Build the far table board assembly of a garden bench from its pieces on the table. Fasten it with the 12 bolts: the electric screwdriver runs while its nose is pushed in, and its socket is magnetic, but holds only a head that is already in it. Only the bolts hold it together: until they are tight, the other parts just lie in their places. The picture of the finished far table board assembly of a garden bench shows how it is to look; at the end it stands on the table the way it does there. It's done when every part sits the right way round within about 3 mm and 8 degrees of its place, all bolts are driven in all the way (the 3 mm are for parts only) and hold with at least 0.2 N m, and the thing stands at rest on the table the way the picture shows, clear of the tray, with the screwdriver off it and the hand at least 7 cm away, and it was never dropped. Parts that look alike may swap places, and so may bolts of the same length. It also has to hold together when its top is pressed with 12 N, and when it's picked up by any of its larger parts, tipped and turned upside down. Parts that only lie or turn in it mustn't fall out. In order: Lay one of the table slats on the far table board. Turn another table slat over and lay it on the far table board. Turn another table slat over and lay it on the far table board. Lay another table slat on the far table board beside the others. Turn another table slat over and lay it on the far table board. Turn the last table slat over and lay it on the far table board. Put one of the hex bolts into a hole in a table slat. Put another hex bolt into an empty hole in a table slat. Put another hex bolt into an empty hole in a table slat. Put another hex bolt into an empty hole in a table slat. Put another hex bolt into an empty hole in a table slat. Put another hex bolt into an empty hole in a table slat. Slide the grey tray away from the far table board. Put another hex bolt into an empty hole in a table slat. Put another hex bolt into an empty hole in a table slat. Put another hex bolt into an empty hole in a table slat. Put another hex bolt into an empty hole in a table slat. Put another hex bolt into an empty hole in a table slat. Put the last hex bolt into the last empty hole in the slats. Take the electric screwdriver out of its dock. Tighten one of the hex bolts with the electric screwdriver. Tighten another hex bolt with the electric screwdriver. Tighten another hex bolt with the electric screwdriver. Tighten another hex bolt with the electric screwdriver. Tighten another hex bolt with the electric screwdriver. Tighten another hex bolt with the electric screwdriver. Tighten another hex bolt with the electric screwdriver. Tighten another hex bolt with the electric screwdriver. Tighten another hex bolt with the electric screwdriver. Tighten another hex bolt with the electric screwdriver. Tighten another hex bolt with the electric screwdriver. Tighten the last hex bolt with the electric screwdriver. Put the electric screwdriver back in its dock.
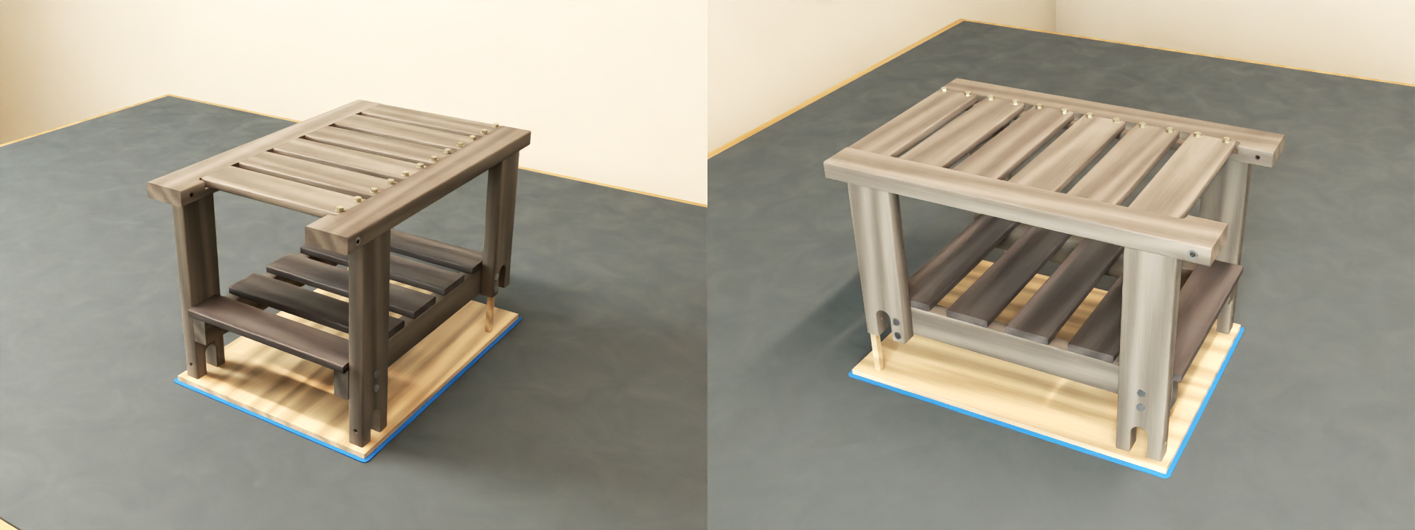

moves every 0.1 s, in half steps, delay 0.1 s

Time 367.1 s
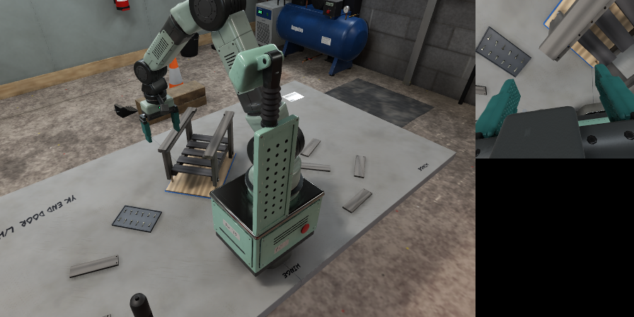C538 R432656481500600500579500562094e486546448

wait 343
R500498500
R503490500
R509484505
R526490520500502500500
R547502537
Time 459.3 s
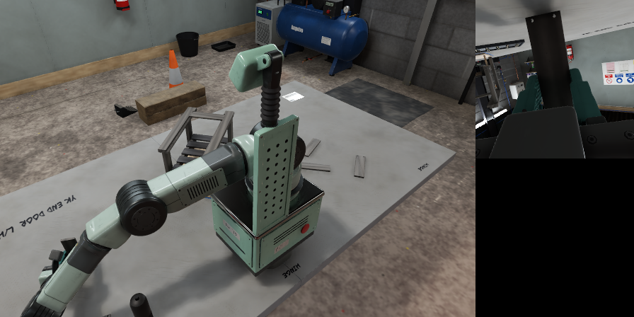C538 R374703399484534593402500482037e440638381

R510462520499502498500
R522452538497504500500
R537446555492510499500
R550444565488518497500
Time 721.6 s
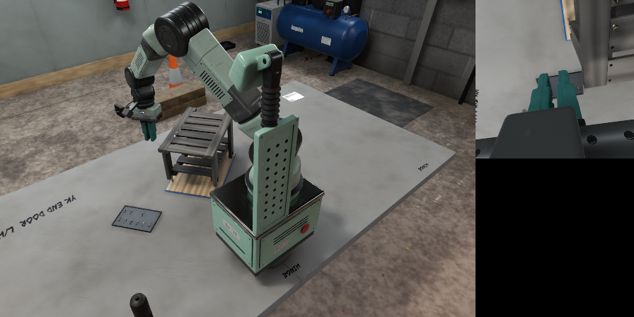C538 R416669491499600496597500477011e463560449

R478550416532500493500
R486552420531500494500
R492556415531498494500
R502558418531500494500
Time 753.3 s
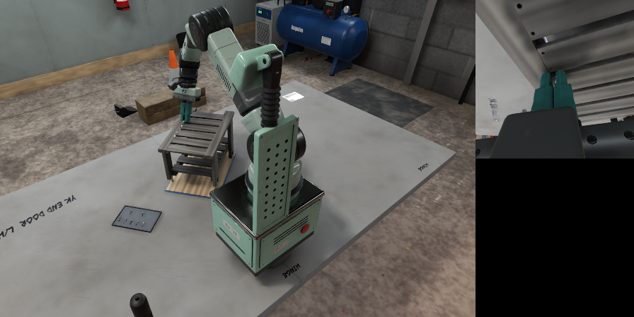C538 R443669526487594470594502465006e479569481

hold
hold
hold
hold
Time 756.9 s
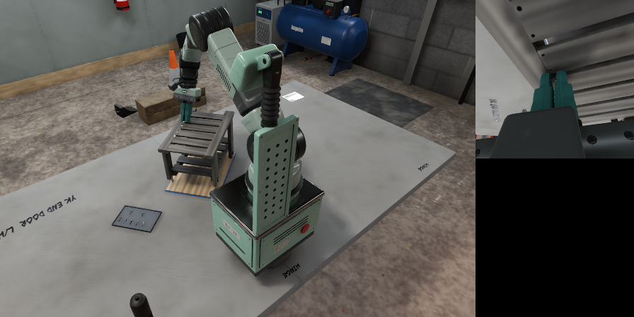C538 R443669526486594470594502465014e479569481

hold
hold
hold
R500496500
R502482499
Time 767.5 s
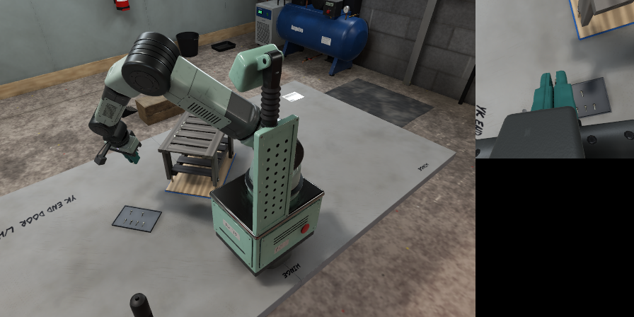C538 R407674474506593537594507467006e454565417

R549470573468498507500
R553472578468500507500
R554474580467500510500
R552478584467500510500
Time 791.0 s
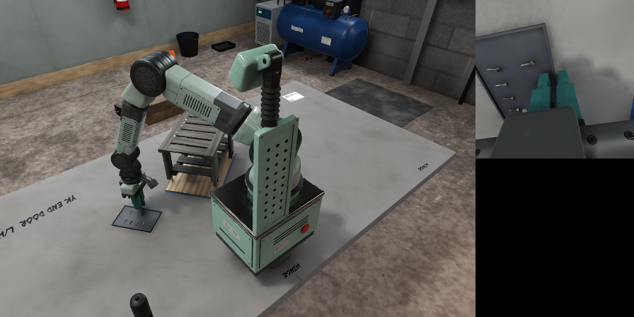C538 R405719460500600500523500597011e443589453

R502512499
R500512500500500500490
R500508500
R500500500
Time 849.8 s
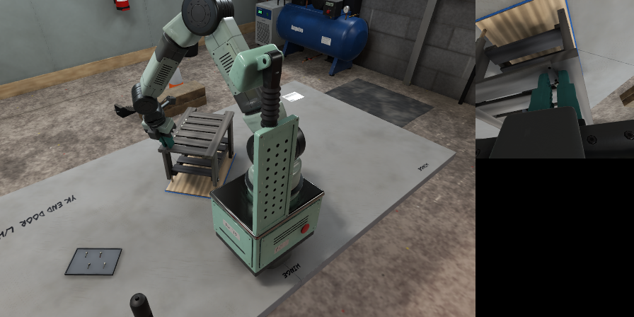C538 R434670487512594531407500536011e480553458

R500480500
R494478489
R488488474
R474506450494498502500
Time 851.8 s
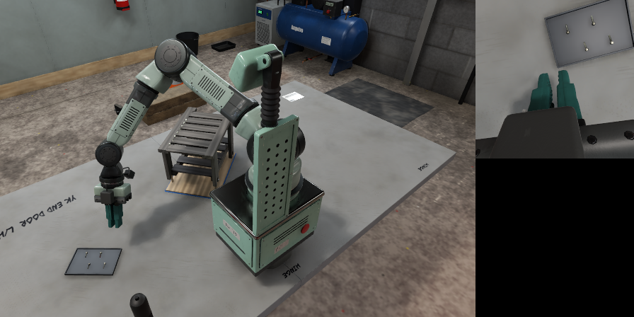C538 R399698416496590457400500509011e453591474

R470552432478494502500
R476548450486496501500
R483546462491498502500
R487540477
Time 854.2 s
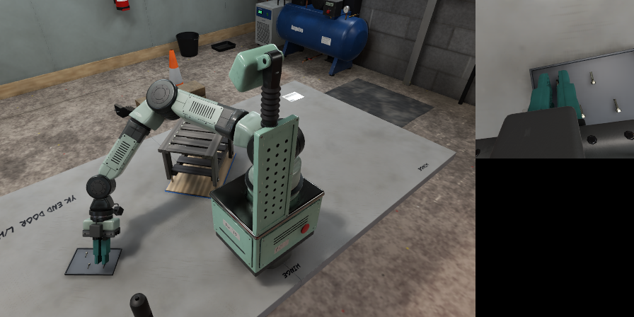C538 R391716398497581441400500504011e443618473

R501510502476500501500
R501512504466500501500
R499512506463500501500
R498510504473500501500
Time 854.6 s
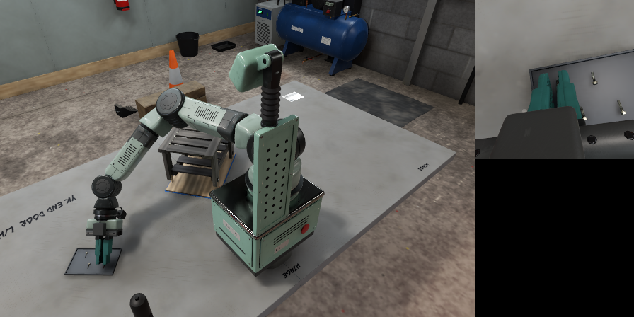C538 R391717399497569428400500504011e447629479

R500510503487500500500
R500506500
R502504499500500500489
hold
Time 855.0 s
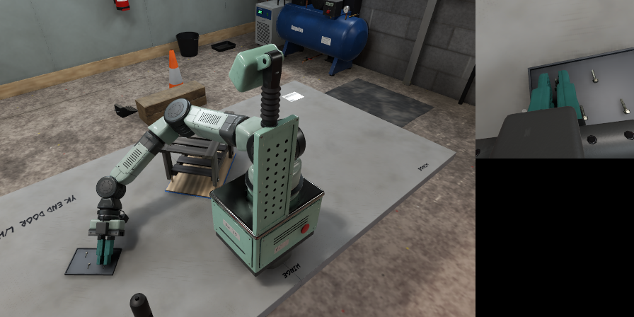C538 R391719399497563422400500504011e451640483

hold
hold
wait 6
Re495494496
hold
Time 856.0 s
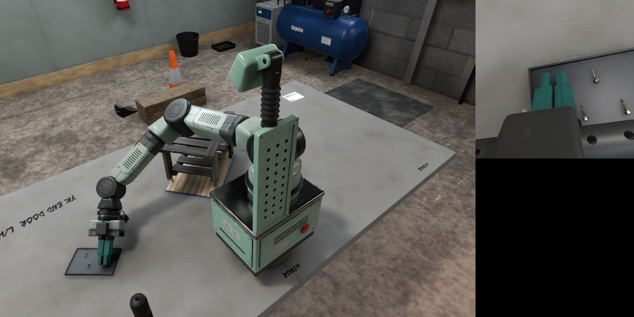C538 R391719399497563422400500504006e451640483

hold
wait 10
R498490501
R501476504
R508460519503500500500
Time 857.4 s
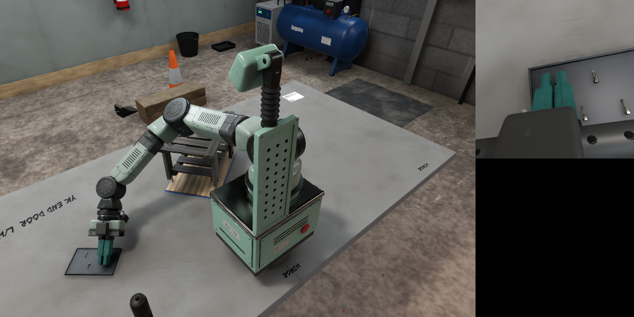C538 R391719399497563422400500504006e451638483

R519450538507502499500
R529448561519504498500
R535452574528506496500
R538456582535508496500
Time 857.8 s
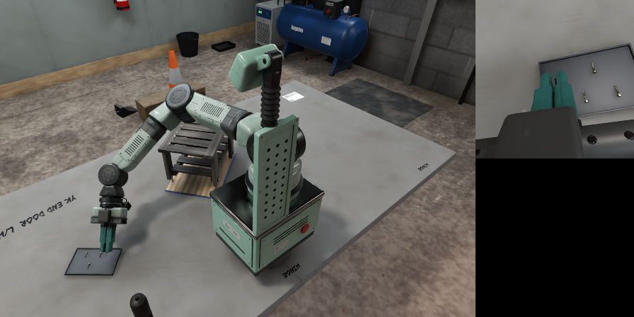C538 R394709406496568426400500506006e454626488

R541462579535510496500
R539464576538510496500
R536466573536508495500
R534464573538508493500
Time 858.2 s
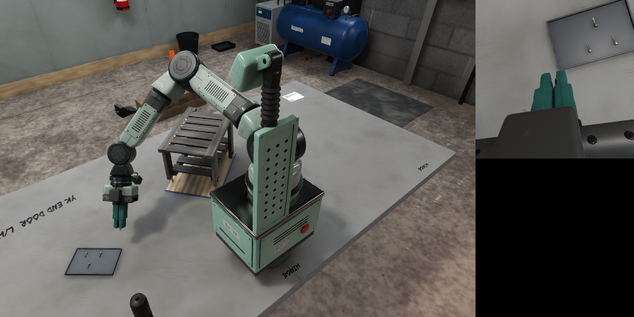C538 R402701423493584446401500513006e460599487

R537464570539508492500
R538462572538510491500
R538462579537510492500
R536460579537508492500
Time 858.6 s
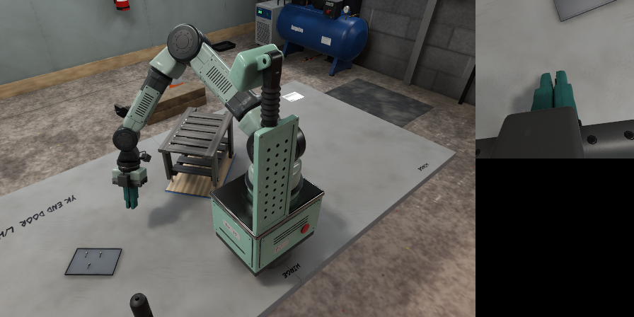C538 R410693438495595471402501519006e464577476

R533456575538508491500
R533456568537510489500
R535458569537510489500
R537456567536508487500
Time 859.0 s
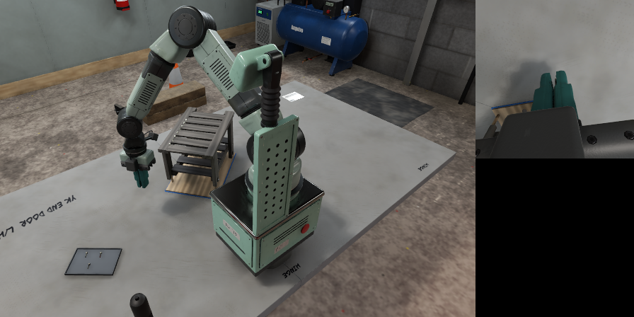C538 R417684454500600497404501526006e469563464

R538452569536508487500
R540448568531508488500
R540446568528508491500
R535448561521506491500
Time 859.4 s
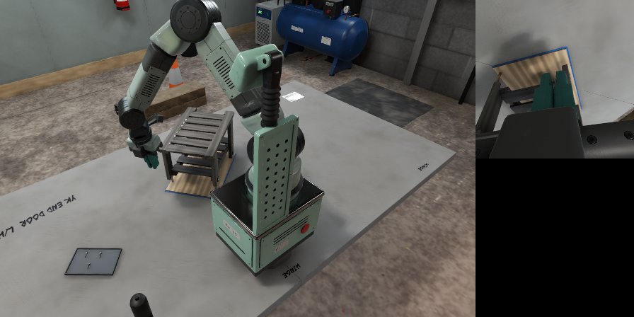C538 R425674468508598521405501532006e473555455

R526458550514504495500
R517476535
R510496520
R505504509
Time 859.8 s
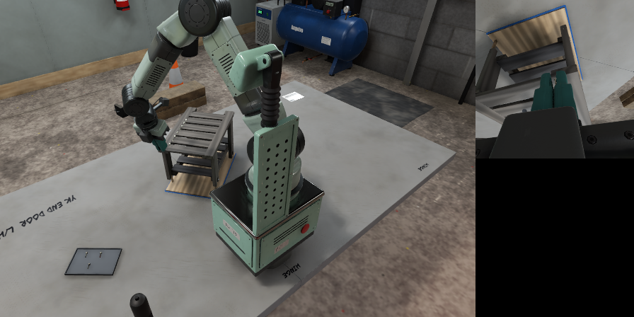C538 R431666478512594531407501536006e479551452

hold
hold
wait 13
R501502502
R504504505
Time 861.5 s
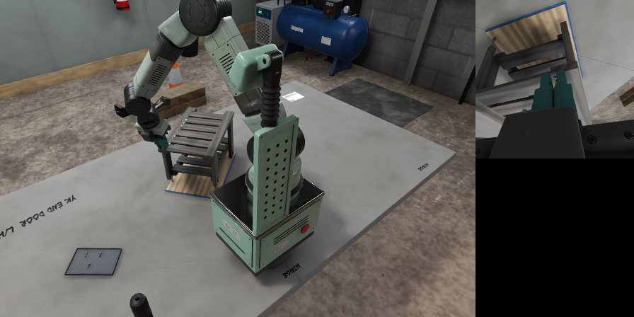C538 R432666480512594530407501535006e479551453

R506506508
R506508508
R505510506
R502508503
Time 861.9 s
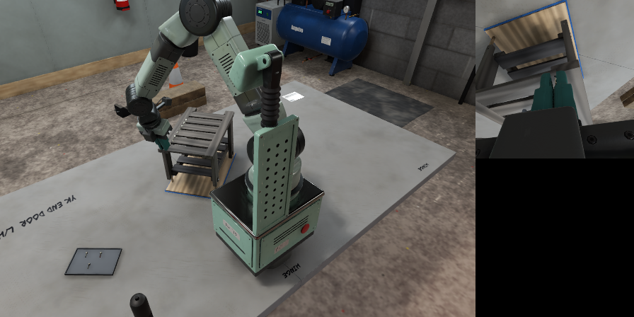C538 R433667481512594530407501536006e479551454

R501506502
R500506500
R499506498
R499506498
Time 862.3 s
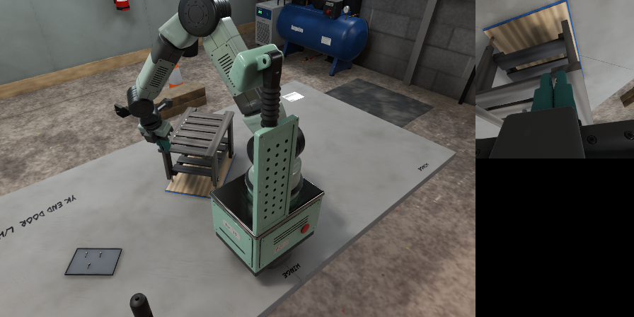C538 R433669481512594530407501535006e478552454

hold
hold
hold
hold
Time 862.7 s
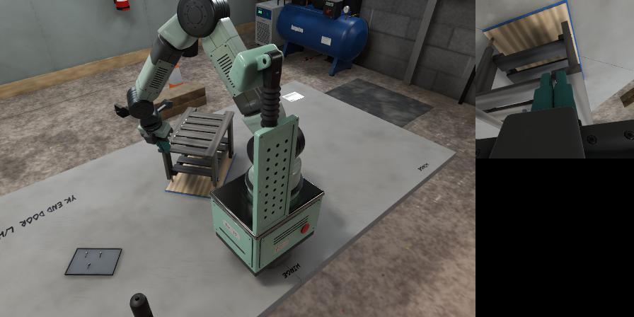C538 R433670481512594531407501536006e478552454

hold
hold
hold
hold
hold
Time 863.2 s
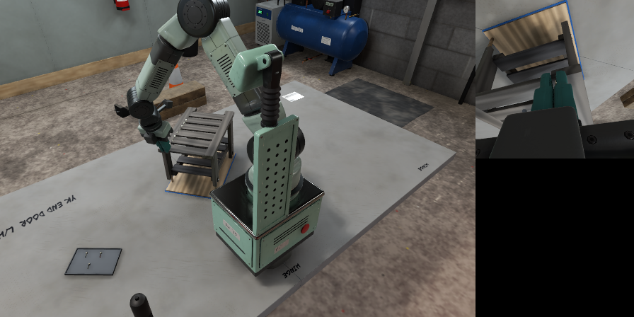C538 R433670481512594531407501536006e477552454

hold
hold
hold
hold
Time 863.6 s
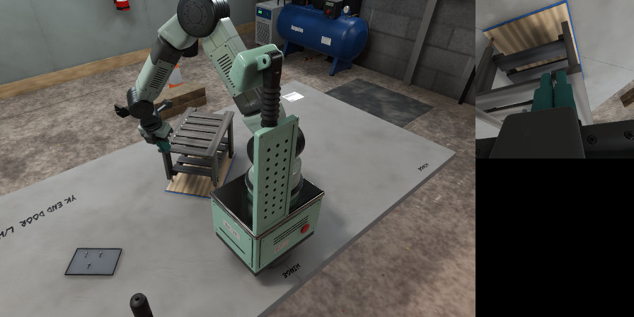C538 R433670481512594531407501536006e477552454

hold
hold
hold
hold
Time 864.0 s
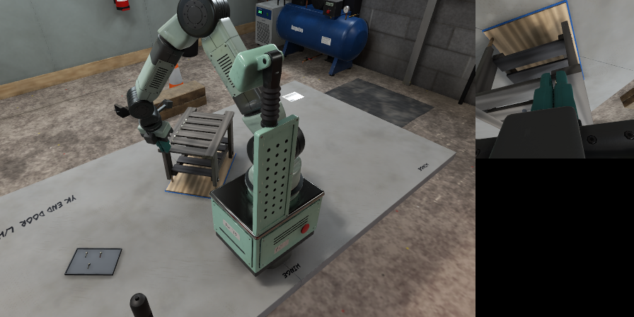C538 R433670481512594531407501536006e477552454

hold
hold
hold
hold
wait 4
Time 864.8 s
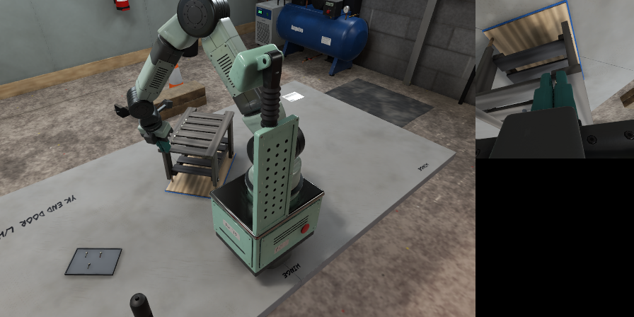C538 R433670481512594531407501536006e477552454

hold
hold
hold
hold
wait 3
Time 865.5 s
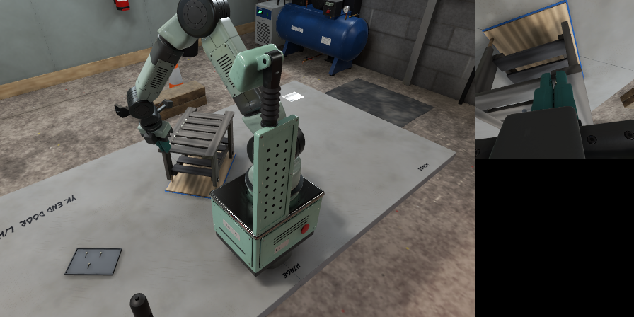C538 R433670481512594531407501535006e477552454

hold
hold
hold
hold
hold
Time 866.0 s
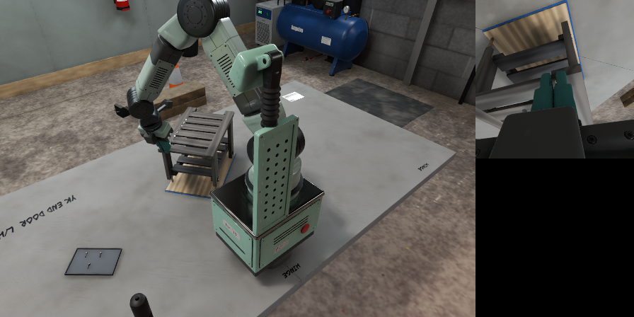C538 R433670481512594531407501535006e477552454

hold
hold
hold
hold
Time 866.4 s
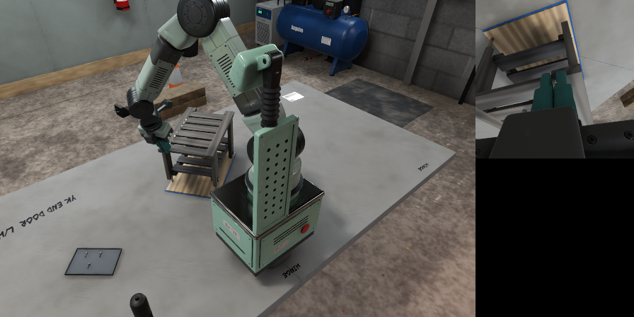C538 R433670481512594531407501535006e477552454

hold
hold
hold
hold
hold
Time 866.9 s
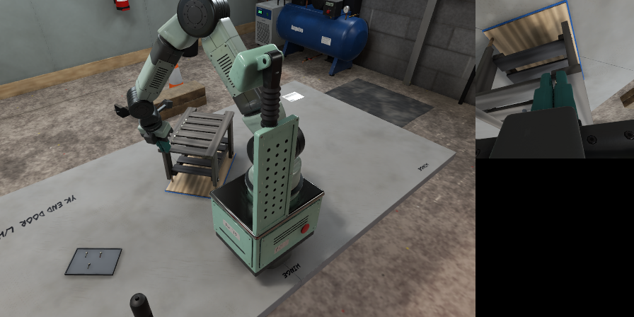C538 R433670481512594531407501535006e477552454

hold
hold
hold
hold
hold
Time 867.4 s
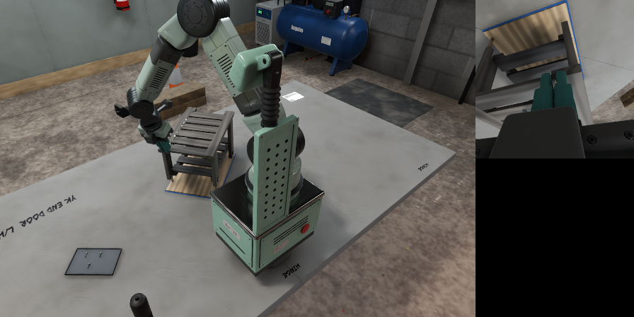C538 R433670481512594531407501535006e477552454

hold
hold
hold
hold
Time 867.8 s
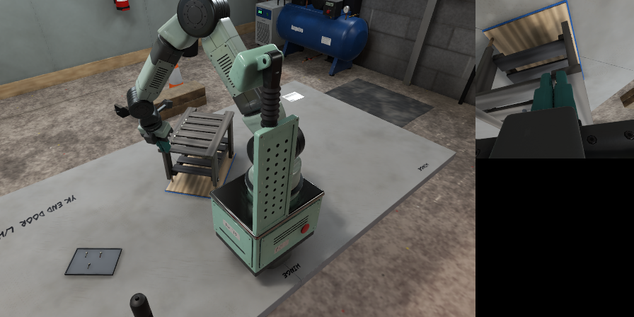C538 R433670481512594531407501535006e477552454

hold
hold
hold
hold
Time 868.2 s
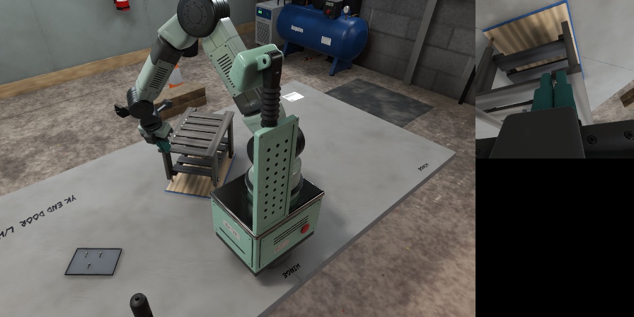C538 R433670481512594531407501535006e477552454

hold
hold
hold
hold
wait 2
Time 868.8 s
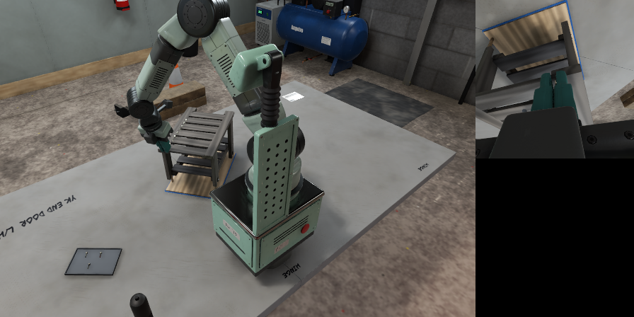C538 R433670481512594531407501535006e477552454

hold
hold
hold
R500500500500500500515
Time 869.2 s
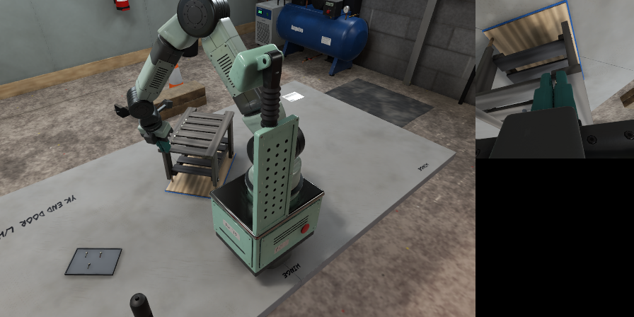C538 R433670481512594531407501535006e477552454

R500500500500500500505
hold
hold
R500498500
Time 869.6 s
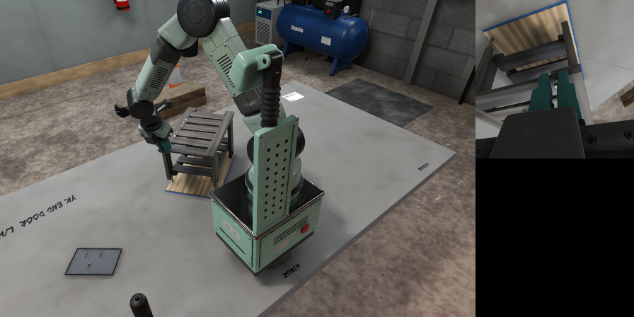C538 R433670481512594531407501535011e477552454

R500488500
R499476498
R492478486
R480490470498498501500
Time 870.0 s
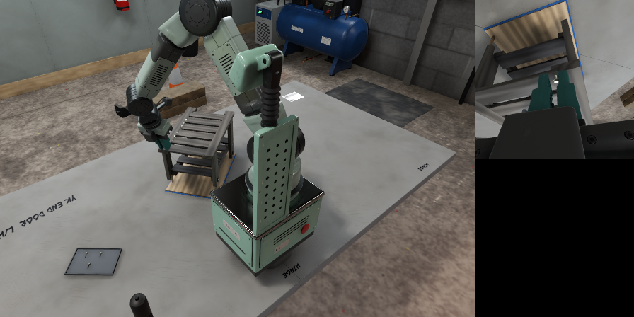C538 R433667481512594531407501536011e479551454

R463514445491494502500
R446534428484492505500
R443548420476488508500
R445552416467484510500
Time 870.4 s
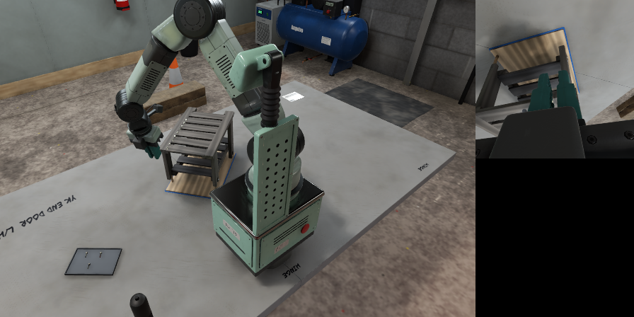C538 R424671469509597524405501531011e475553453

R445550419465482510500
R442548418465482510500
R442548418465484510500
R446544420465484507500
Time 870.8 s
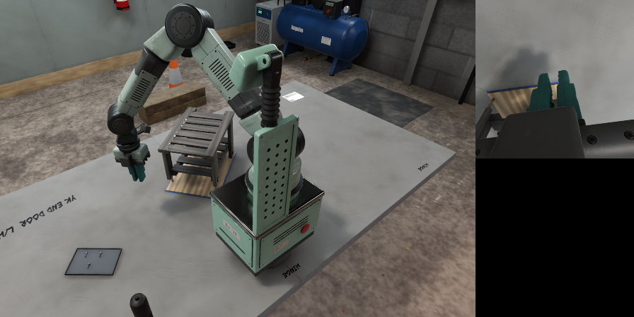C538 R413681452501600500402501519011e468561460

R448546419464482505500
R449548418464482505500
R449550421464482505500
R450548425465484504500
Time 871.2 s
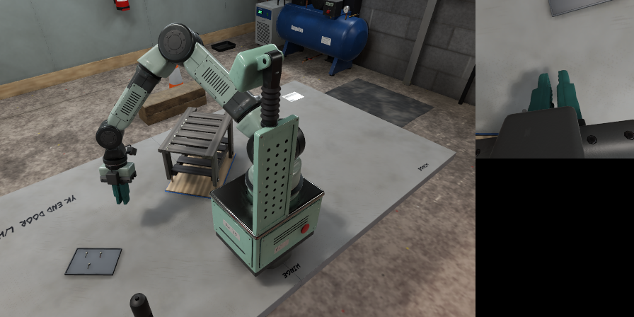C538 R402691435499597475400501506011e459576469

R450548425464484503500
R451550424464484500500
R456554427469484499500
R463558433472486499500
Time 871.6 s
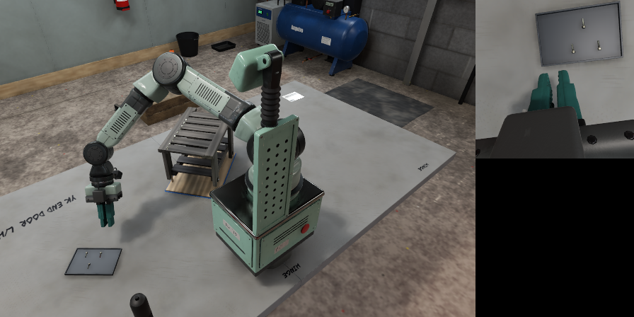C538 R391701419503588452400501494011e450599476

R469558450480490500500
R477552467490496500500
R484540479496498501500
R491532489
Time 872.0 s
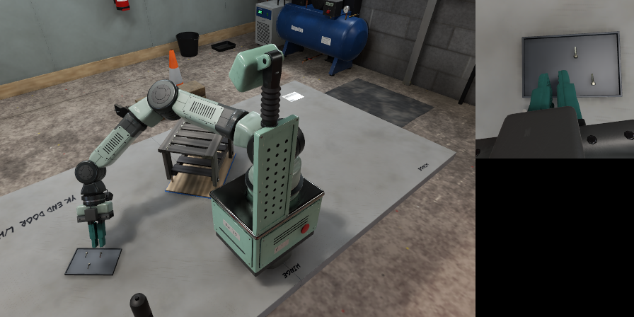C538 R386712410507581442401500488011e444619473

R498518497
hold
hold
hold
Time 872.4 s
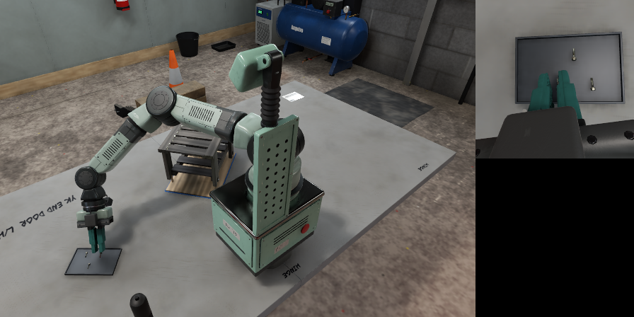C538 R385716409507581442401500488011e442623472

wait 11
R500504500493502498500
R498508501480504498500
R497512502468506497500
R497512502464506495500
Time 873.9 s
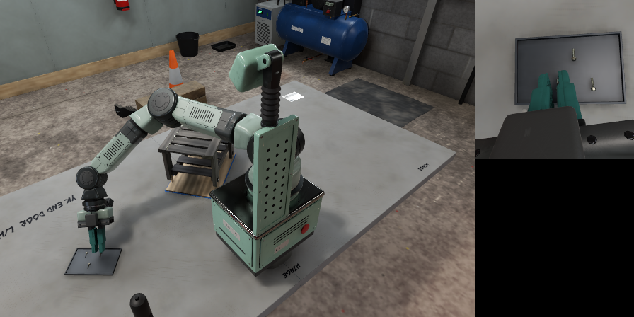C538 R385716409507577437401500489011e443627474

R498512501469506496500
R500510500
R500508500
R500504500498500501500
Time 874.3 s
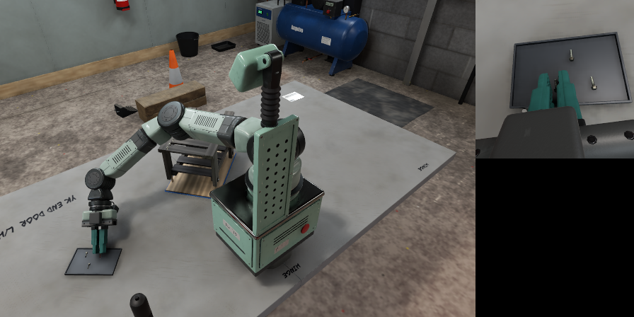C538 R385719409506563423400501493011e447640478

R500502500498500501489
hold
hold
hold
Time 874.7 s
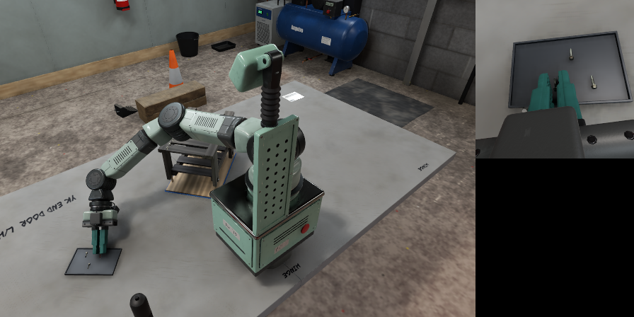C538 R384719409506562422400500493011e447641478

hold
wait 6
Re494490495
hold
hold
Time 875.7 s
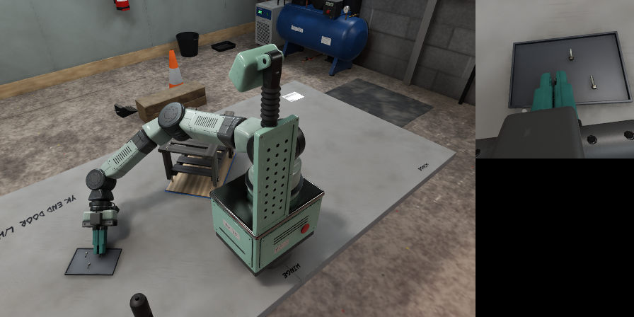C538 R384719409506562422400500493006e447640478

hold
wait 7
R500494500
R500482500
R501464504502502499500
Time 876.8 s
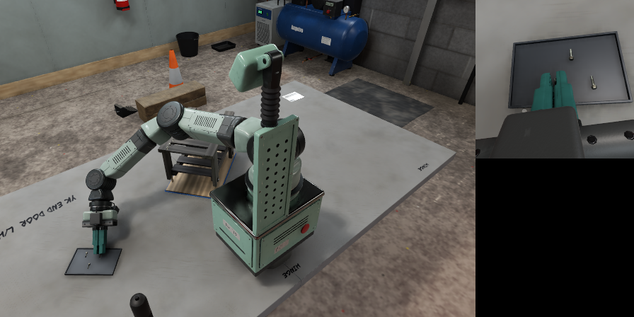C538 R384719409506562422400500493006e447639477

R502444516503504500500
R509428531504508499500
R516426551510516500500
R521430562514524499500
